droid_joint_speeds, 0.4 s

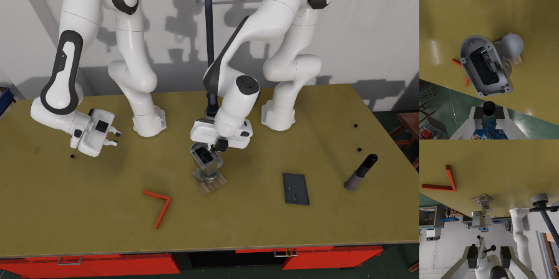R joints -34 -18 1 158 44 80 38, 353 -396 237, 1 80 -60, -100 6 7, 30. L joints -4 -3 44 136 31 36 20, 447 -3 262, 0 -35 -94, -5 94 -35, 15. Camera 969 -6 884, -67 -2 -74, 2 100 -4

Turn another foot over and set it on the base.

[-0.24, 0.14, -0.13, -0.03, -0.51, -0.40, -0.09, 0.63, 0.00, 0.26, 0.05, -0.18, -1.23, 0.34, 0.98, 1.00]
